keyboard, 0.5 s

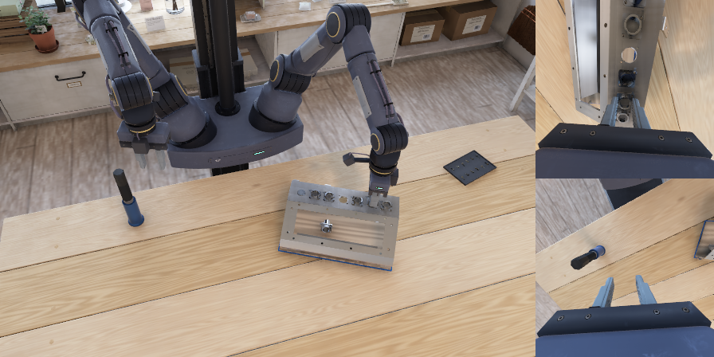R -293 809 776, -1 100 0, 100 1 -9, 38. L 286 957 783, 1 100 0, 20 0 98, 24. Base. Camera 1092, 0 75 67, 100 1 0

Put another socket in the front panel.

L> f9 x24
